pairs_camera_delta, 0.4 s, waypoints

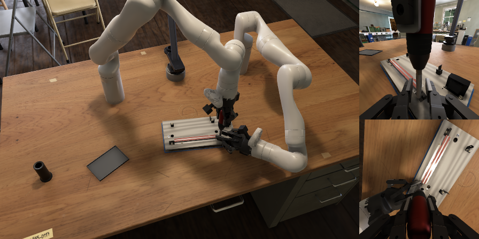R 169 -9 1223, 1 63 78, -55 -65 53, 32. L 183 68 1308, -80 -29 53, 57 -64 51, 26. Camera 1109, 0 -63 -77

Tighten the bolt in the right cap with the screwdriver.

R: position x=+0 y=+1 z=+1 rotation rx=+0.1 ry=+0.0 rz=+0.0 grip=-32 | L: position x=+0 y=+0 z=+1 grip=-26
